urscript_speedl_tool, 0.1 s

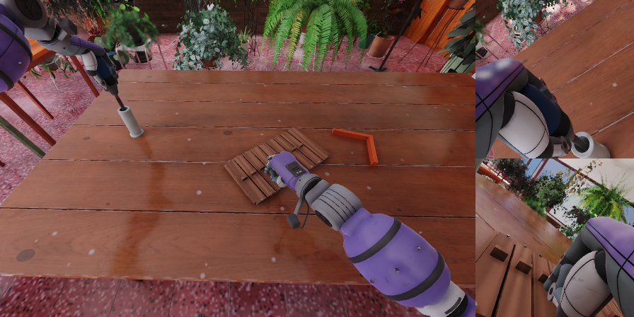R 91 454 330, -25 84 48, -40 -54 74, 0, tips 21 44 81, 18 47 124, 6 44 74, -10 40 66. L -381 282 526, 6 100 -6, -4 -6 -100, 27, tips 16 -27 124, 20 -70 125, 4 -68 124, -12 -68 122. Base. Head 17 50. Camera 482, 0 77 64, 100 0 0

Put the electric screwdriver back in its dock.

speedl(in_tool([0.000, 0.000, 0.000, 0.00, 0.00, 0.00]), a=5) # right
rq_move(255) # right
set_thumb([0.000, 0.000, 0.000]) # right
set_index([0.000, 0.000, 0.000]) # right
set_middle([0.000, 0.000, 0.000]) # right
set_ring([0.000, 0.000, 0.000]) # right
speedl(in_tool([-0.010, -0.008, 0.105, 0.00, 0.00, 0.00]), a=5) # left
rq_move(223) # left
set_thumb([0.000, 0.000, 0.000]) # left
set_index([0.000, 0.000, 0.000]) # left
set_middle([0.000, 0.000, 0.000]) # left
set_ring([0.000, 0.000, 0.000]) # left
set_base([0.000, 0.000, 0.00])
set_head([0.00, 0.00])
